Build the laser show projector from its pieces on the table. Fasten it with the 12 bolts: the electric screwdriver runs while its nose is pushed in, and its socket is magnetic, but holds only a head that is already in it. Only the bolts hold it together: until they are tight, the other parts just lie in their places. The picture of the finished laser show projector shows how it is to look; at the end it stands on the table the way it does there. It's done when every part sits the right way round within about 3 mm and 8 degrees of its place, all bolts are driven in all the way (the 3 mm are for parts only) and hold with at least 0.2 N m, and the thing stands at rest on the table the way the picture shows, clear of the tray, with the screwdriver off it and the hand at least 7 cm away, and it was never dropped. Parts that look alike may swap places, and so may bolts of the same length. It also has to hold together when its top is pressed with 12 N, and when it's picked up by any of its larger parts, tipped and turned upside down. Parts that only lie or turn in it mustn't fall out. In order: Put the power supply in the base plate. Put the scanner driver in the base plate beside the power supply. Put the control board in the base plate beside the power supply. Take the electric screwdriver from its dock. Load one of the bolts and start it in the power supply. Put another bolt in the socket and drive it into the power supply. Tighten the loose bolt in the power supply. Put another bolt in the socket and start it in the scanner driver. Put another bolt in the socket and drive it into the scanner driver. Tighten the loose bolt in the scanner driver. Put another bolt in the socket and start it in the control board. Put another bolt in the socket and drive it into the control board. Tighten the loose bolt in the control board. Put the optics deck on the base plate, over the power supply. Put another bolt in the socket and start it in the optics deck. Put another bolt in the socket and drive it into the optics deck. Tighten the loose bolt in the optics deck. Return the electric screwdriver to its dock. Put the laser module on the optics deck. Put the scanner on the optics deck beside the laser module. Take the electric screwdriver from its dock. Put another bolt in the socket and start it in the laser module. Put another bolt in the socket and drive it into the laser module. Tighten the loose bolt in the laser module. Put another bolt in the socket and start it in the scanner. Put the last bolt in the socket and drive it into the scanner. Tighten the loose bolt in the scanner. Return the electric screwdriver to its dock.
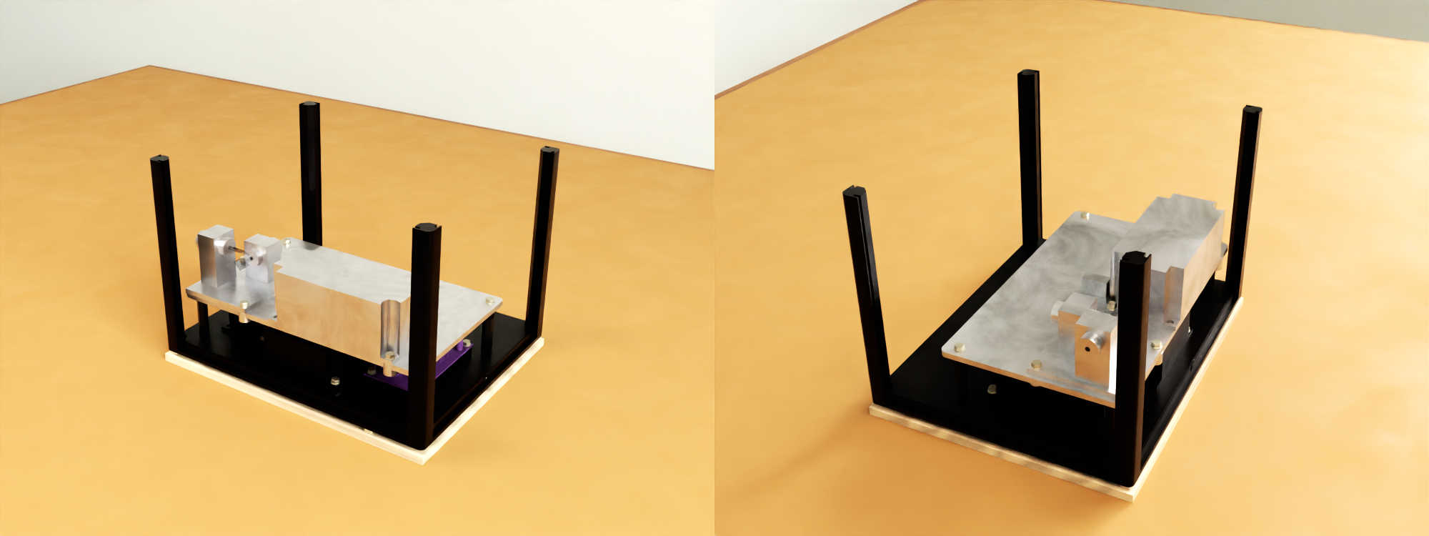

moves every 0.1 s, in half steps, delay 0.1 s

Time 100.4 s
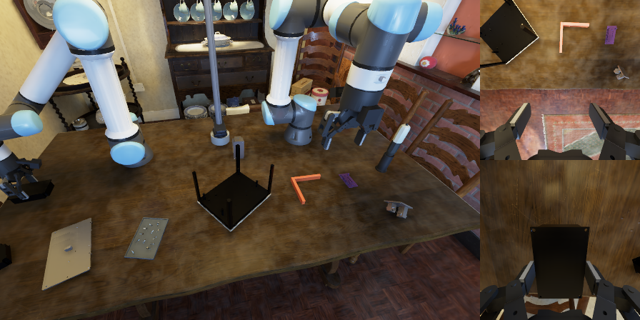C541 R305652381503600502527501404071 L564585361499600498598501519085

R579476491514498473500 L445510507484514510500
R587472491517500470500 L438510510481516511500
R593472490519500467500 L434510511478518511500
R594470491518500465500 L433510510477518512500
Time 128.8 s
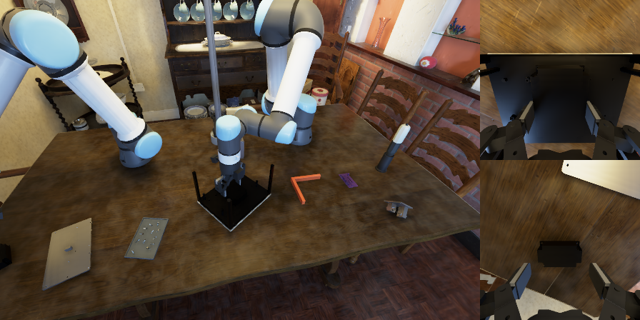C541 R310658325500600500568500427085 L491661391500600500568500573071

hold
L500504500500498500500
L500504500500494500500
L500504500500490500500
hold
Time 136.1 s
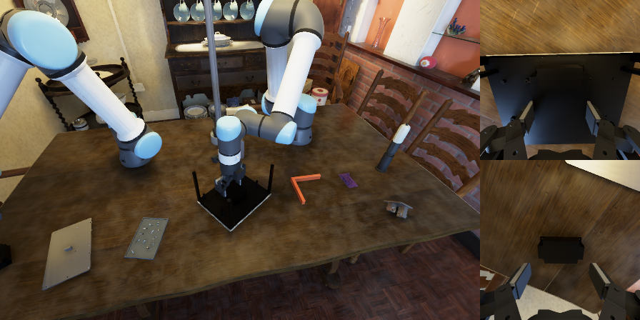C541 R307659323496600496571500429085 L491661391500600500570500571072

R440522470478484521500
R443520472479484519500
R458516479484488513500
R473510486490492510500
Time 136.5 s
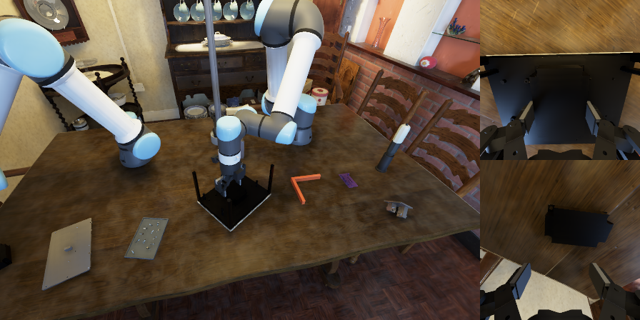C541 R295664317485597481578500438085 L491661391500600500570500571072

R488504493
R497500497497500503500
hold
hold
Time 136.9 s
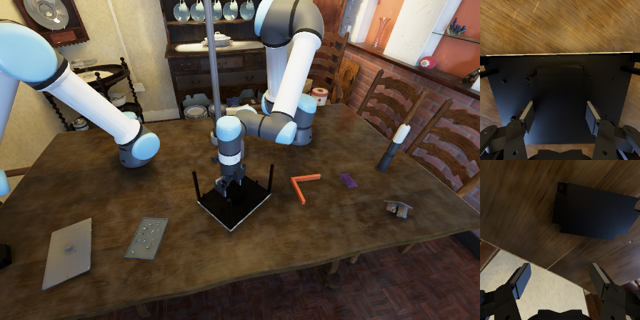C541 R293665316482596478580501439085 L491661391500600500570500571072

R500500500
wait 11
R501500496
R504500485
R508502471
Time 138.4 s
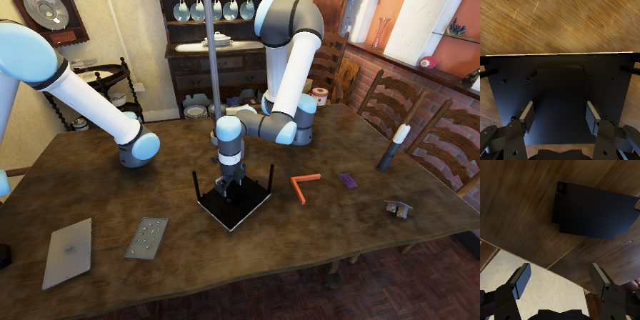C541 R293665315482596478580501439085 L491661391500600500570500571072

R514502454
R518502443
R519498435
R516498441
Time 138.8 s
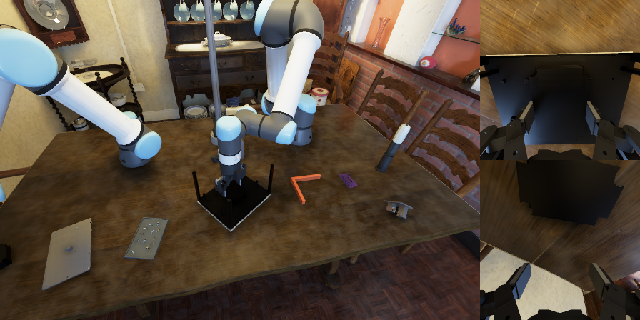C541 R296665305482596478579501439085 L491661391500600500570500571072

R512498456497500500500
R507500475
R504500488
hold
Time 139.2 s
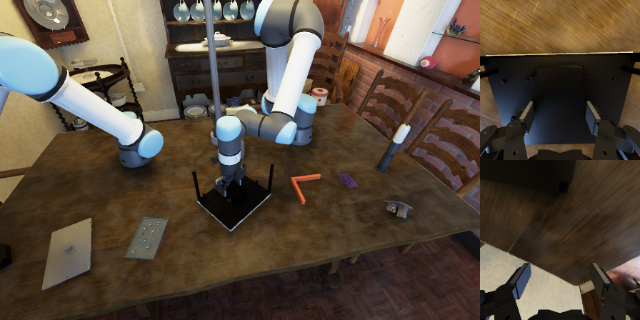C541 R298665297482596477579500439085 L491661391500600500570500571072

hold
hold
hold
R500500500
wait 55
L500502500500500500500
L501502498500496500500
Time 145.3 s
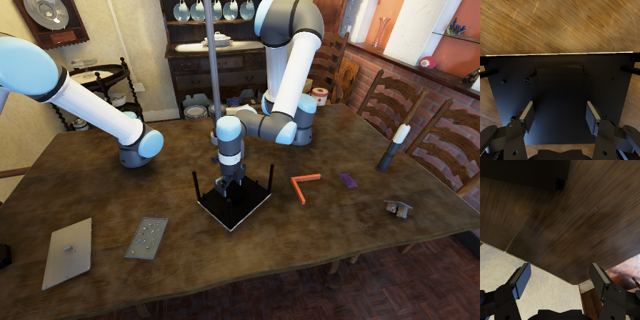C541 R298665296482596477579500439085 L491662391500600500570500571072

hold
L500506500500498500514
L500506500500498500508
hold
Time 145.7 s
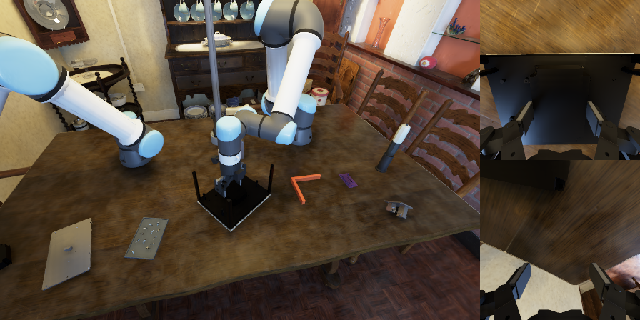C541 R298665296482596477579500439085 L491662391500600500569499573083

hold
R500500503 L500498500
R504498514503502497500 L500490500
R510494529508506493500 L500480500
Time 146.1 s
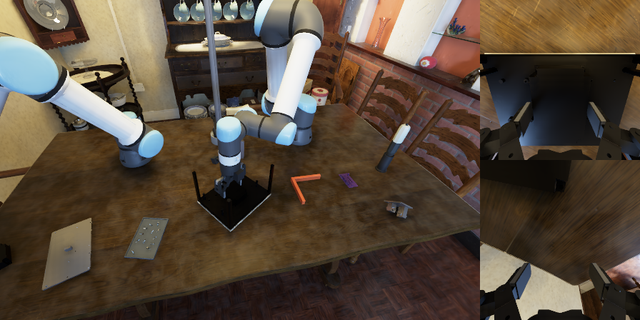C541 R299665298483596478579500439085 L491662391500600500568500573080

R520490549510508490500 L500464500
R527488565513510487500 L500456500
R530490571517512485500 L500456500
R530490571518514484500 L500466500
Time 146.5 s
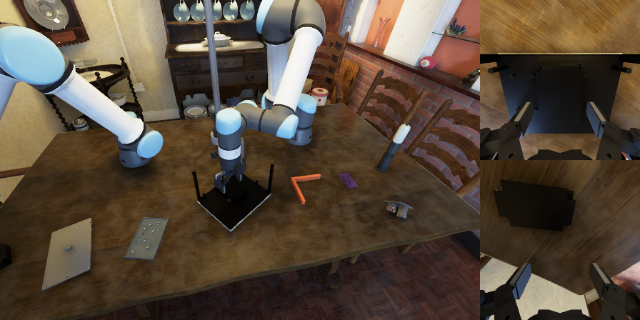C541 R304663310490599487574499433085 L491653391500600500568500573080

R529492572517512485500 L500480500
R529492569516512487500
R521506550513508490500
R512522530509506492500
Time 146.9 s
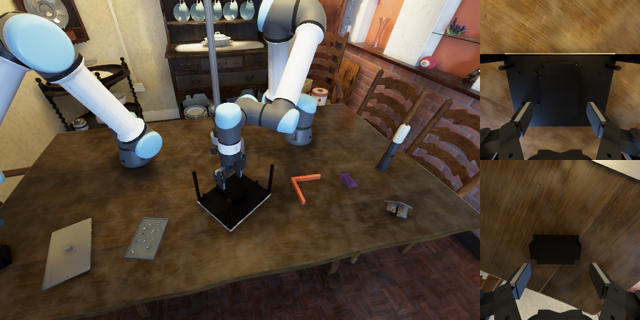C541 R310662324498600498569500427085 L491651391500600500568500573080

R506536515
R503538505
R502530501
R500518500
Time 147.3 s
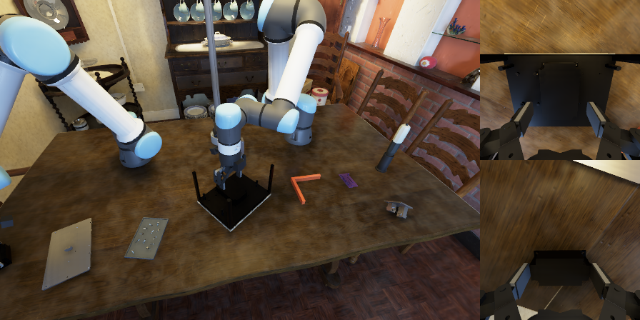C541 R311669326500600500568500426085 L491651391500600500568500573080

hold
R500502500
R498500499500500500460
R498500499500500500460
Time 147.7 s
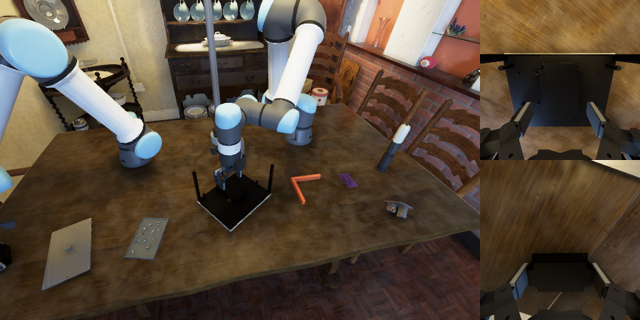C541 R311670326500600500568500426080 L491651391500600500568500573080

R500500500500500500460
R500500500500500500490
R500498500500500500490
R500492500500500500490
R500482500
R500464500
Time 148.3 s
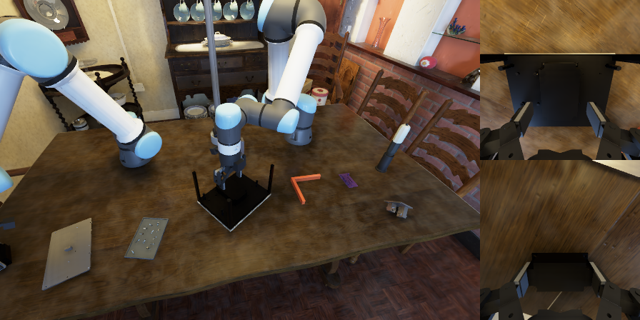C541 R311669326500600500568500426079 L491651391500600500568500573080

R500448500
R500446500
R500458500
R500476500
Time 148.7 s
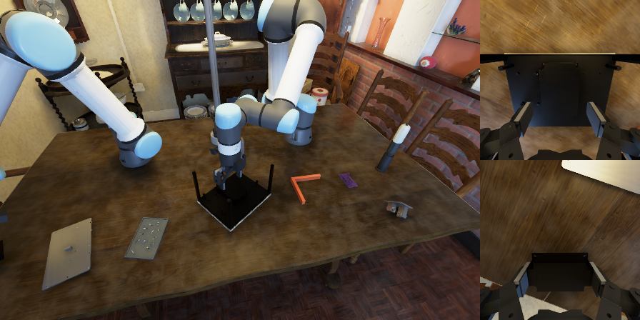C541 R311660326500600500568500426079 L491651391500600500568500573080

hold
hold
hold
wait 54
R502498501 L502500501500500500503
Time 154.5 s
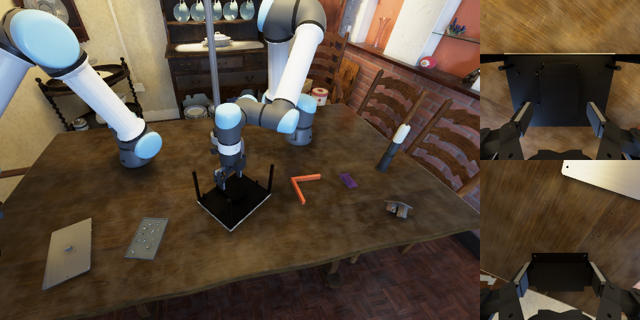C541 R311658326500600500568500426079 L491651391500600500568500573080

R510494510 L511498509500496500503
R522486520 L524494522500494500497
R541476535 L543490539500488500500
R557468551 L558484552500484500500
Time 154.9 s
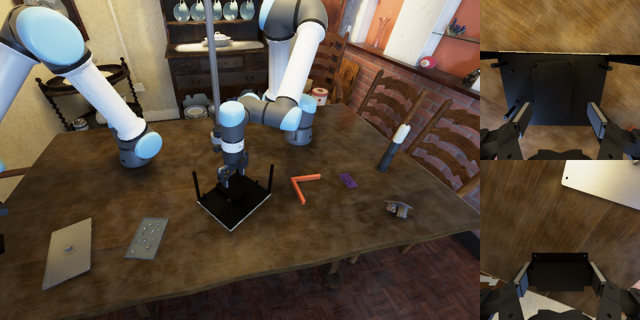C541 R316655330500600500568500426079 L496650396500600500565500576078

R566462561500498500500 L569482561500480500500
R570462564 L575484566500480500500
R574460565 L579484568501480498500
R574460565 L580484567501478498500
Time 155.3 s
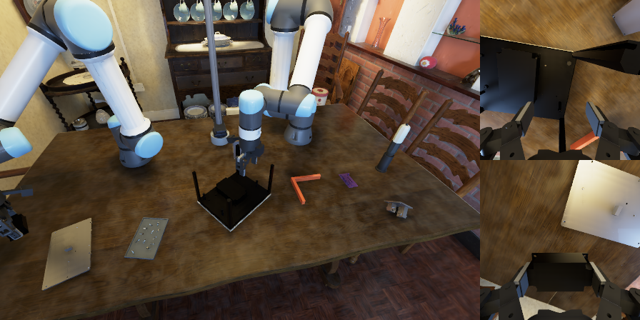C541 R330648344500600499568499427079 L512646409499600500553501585078

R574460565503498500500 L583484559501478498500
R574460565 L587486552501478498500
R573460566 L593492541503478497500
R573464566 L596496528503480497500
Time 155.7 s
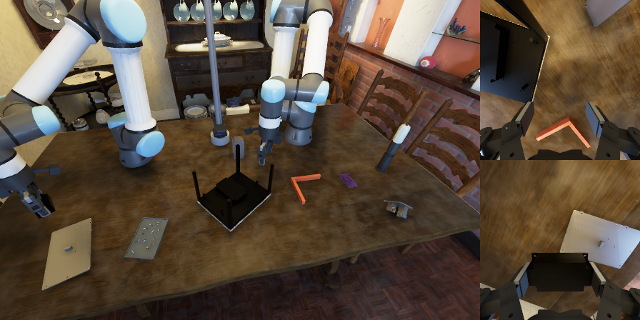C541 R346639358500600499569500428079 L530643421499600499538501592078

R577464564 L603498521501480498500
R579470561501498498500 L605500520501480498500
R583480554 L603500519503478497500
R590486547 L604498517503478497500
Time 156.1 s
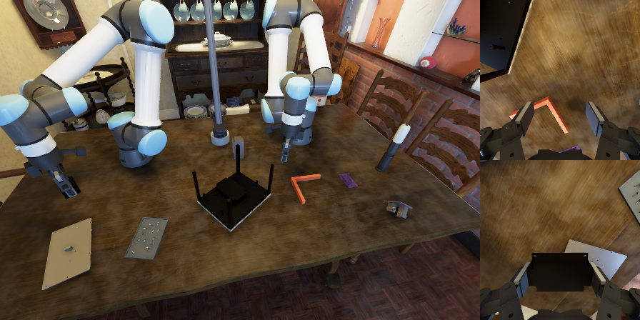C541 R363633371500600499569499428079 L552643425499600500524500597078

R594494542 L602500513500478497500
R595496538503498497500 L601504509500478497500
R600498539 L601512499501478498500
R598498538 L597520485501480498500
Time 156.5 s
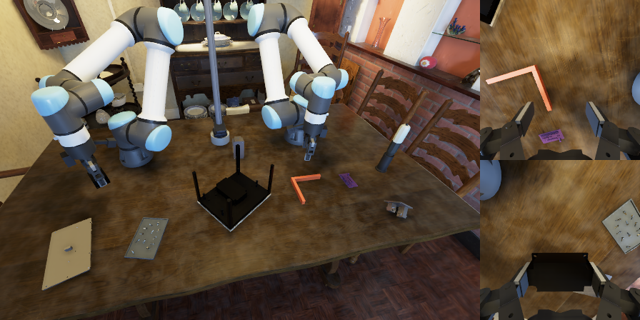C541 R384633380500600500570500429079 L574645427499600500508500600078

R600500539 L595528474501480498500
R600500539 L594534466500478497500
R597498539501498498500 L591536463500478497500
R597498539 L594536463500480497500
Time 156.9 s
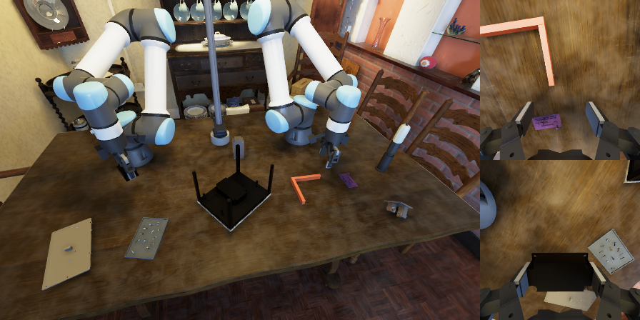C541 R405633388500600500570501429079 L594651420498600500492500600078

R598498541 L590536465500480497500
R597498539500498497500 L579532469500482497500
R599498536 L560524476498486496500
R602500533 L541516484498492496500
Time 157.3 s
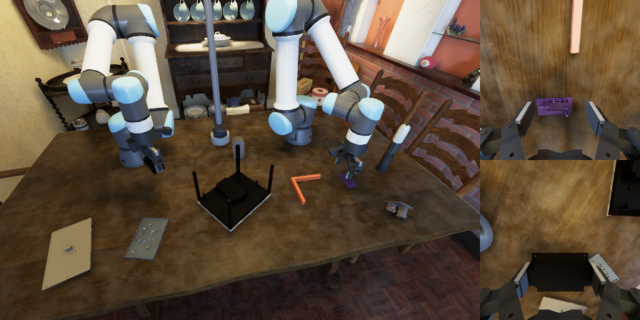C541 R426633397499600500571500430079 L610658414499600501479499598078

R601508525 L522508492498496499500
R601516517 L510504498
R602522510
R603524506500498497500
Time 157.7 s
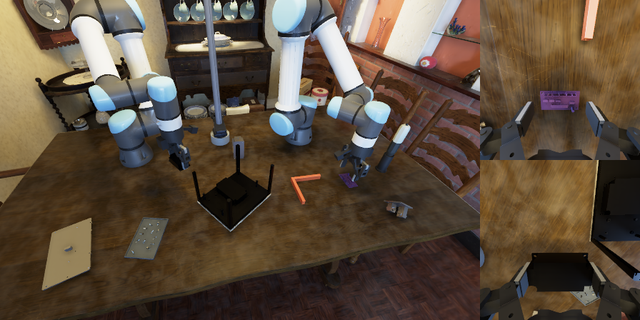C541 R447636401499600500571501430079 L613659413499600500477500597078

R604526504
R606524503501498496500
R604524501
R601524502
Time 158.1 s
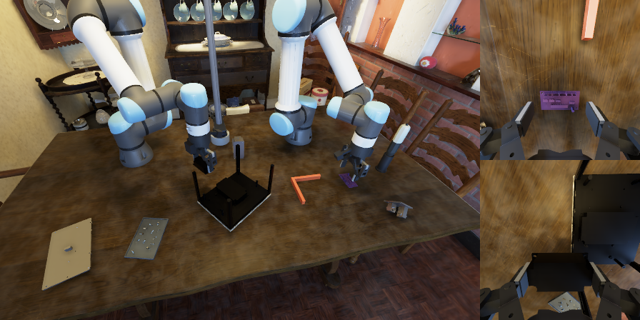C541 R470641402499600500572501431079 L613659413500600500477500597078

R602526500
R602526500500498497500
R600526501
R591530501
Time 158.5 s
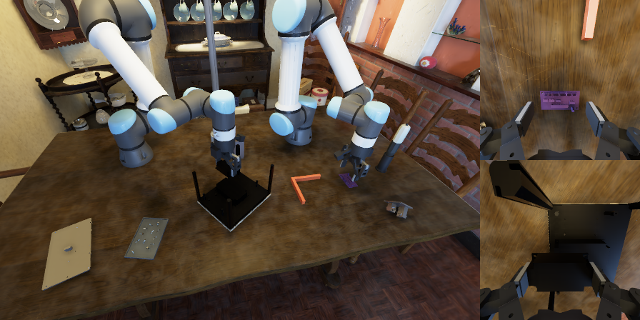C541 R491647403499600500573501431079 L613659413500600500477500597078

R571542501
R547552499
R526556500
R508548499
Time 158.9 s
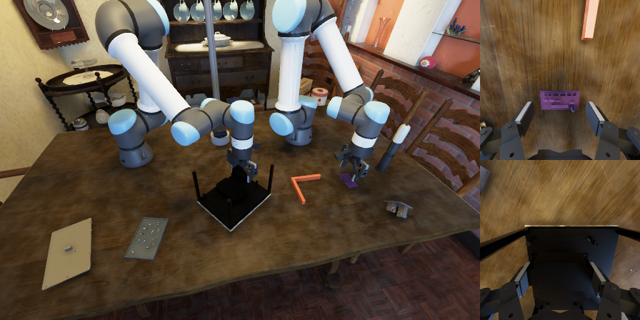C541 R502657404500600500573501431079 L613659413500600500477500597078

R501536498
R500520497
R501508498
hold
